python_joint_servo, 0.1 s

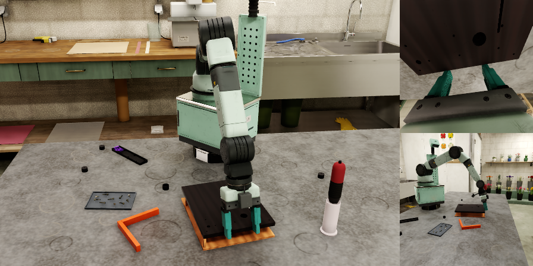R joints -38 61 9 88 -17 17 2, 416 398 54, 15 22 -96, -82 57 0, 70. Camera 1141 840 712, -71 -58 -40, -63 78 0
arm.servo_j([-0.671, 1.067, 0.165, 1.533, -0.290, 0.290, 0.038])
arm.gripper.move(0.070)

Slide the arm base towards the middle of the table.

arm.servo_j([-0.666, 1.048, 0.158, 1.590, -0.292, 0.261, 0.040])
